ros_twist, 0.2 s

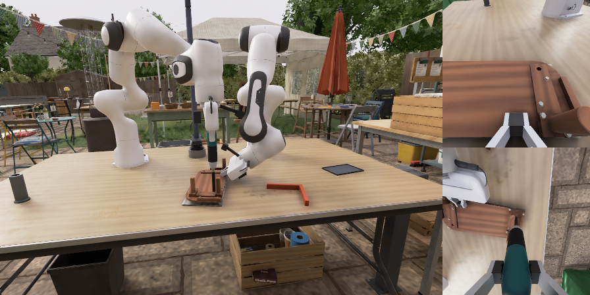R 579 32 233, 0 1 -100, 100 -7 0, 31. L 394 94 34, -21 -83 -52, -97 24 -1, 0. Camera 1301 -38 380, -96 13 -25, 14 99 -3

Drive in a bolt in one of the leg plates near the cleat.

right_twist: {linear: {x: -0.001, y: 0.006, z: -0.001}, angular: {x: 0.00, y: 0.00, z: 0.00}}
right_gripper: {position: 0.022}
left_twist: {linear: {x: 0.000, y: 0.000, z: 0.000}, angular: {x: 0.00, y: 0.00, z: 0.00}}
left_gripper: {position: 0.000}
